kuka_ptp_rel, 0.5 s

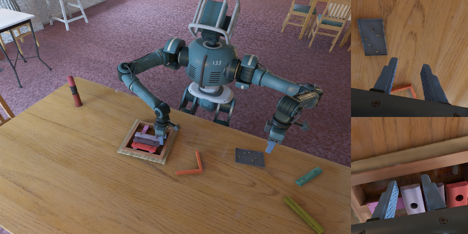R joints 88 28 -103 100 -95 75 -28, 436 -86 799, 0 1 -100, 98 18 0, 39. L joints 104 67 -84 90 96 -109 -66, 451 411 1027, 0 0 -100, 100 0 0, 39. Torso joints 323. Base. Camera 1164 308 1718, -67 -30 -67, -43 90 3

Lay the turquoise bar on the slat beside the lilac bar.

R: PTP_REL {A1 5.36, A2 1.07, A3 4.08, A4 2.12, A5 5.64, A6 5.66, A7 -0.02}
